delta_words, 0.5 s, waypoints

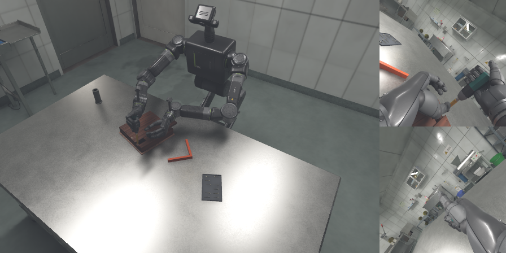R -227 831 903, 62 1 -78, -78 -4 -62, 0, tips 65 95 80, 22 43 68, 5 41 67, -12 40 66, -29 44 67. L -217 942 974, -92 15 -37, -37 0 93, 24, tips 15 -28 124, 23 -66 125, 6 -66 125, -10 -41 66, -21 -39 60. Base. Camera 1059, 0 68 73, 100 -1 0

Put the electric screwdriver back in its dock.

R left 1 up 6 tipaway 0t498500500i500502499m500501498r500501499l500500500 L right 1 up 1 tipaway 0t499500499i500500500m500500500r500500500l500499500 B500500500
